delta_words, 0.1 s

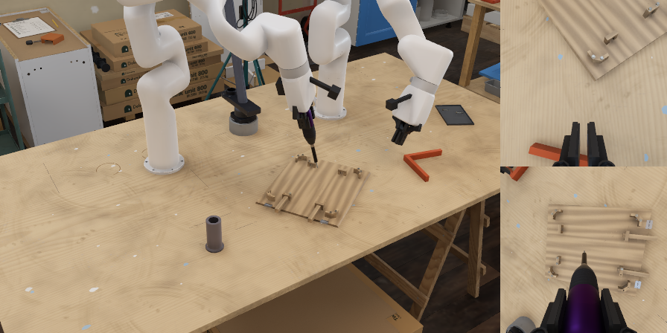R 148 727 1386, 25 96 16, -34 24 -91, 35. L 447 862 1515, -37 90 -25, -48 5 87, 7. Camera 983, 0 54 84, 100 0 0

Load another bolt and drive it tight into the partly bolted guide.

R left 28 down 4 near 19 tipnear 5 tipleft 8 close 34 L right 52 down 2 away 21 tipaway 2 cw 2 tipright 5 open 14
